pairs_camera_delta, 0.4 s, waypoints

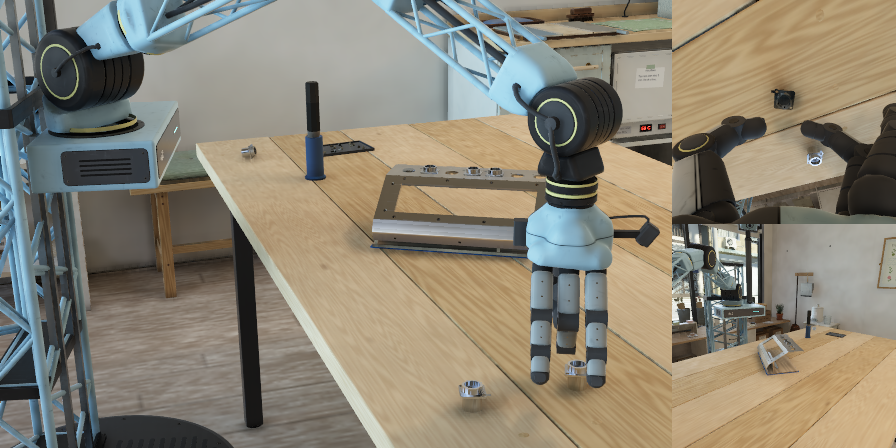R 280 140 1215, 3 95 31, -18 31 -93, 42, tips 0 -34 158, 30 124 157, 0 31 160, -30 125 157. Camera 579, -3 -95 -31

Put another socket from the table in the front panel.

position x=+6 y=+8 z=+2 rotation rx=-1.0 ry=-29.2 rz=-9.3 thumb thumb_x=+0 thumb_y=+0 thumb_z=+0 index index_x=+0 index_y=-1 index_z=+0 middle middle_x=+0 middle_y=+0 middle_z=+0 ring ring_x=+0 ring_y=+0 ring_z=+0
